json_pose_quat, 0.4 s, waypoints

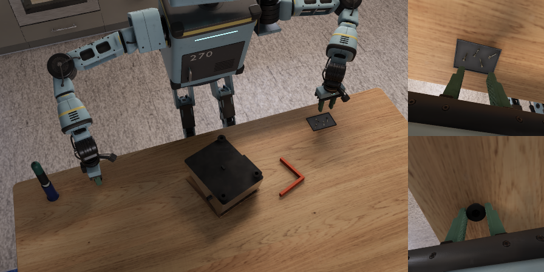R 330 -573 793, 1 -1 -100, 100 0 1, 32. L 331 434 860, 0 0 -100, 0 -100 0, 40. Base. Camera 1402 -428 2300, -59 17 -79, 31 95 -2
{"right": {"position": [0.330, -0.573, 0.793], "rotation": [0.006, 0.707, 0.707, 0.001], "gripper": 0.032}, "left": {"position": [0.331, 0.434, 0.860], "rotation": [0.002, -1.000, 0.002, 0.000], "gripper": 0.040}, "base": [0.000, 0.000, 0.000]}

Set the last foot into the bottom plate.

{"right": {"position": [0.356, -0.476, 0.922], "rotation": [0.002, 0.615, 0.789, 0.000], "gripper": 0.000}, "left": {"rotation": [0.001, -1.000, 0.002, -0.001]}}
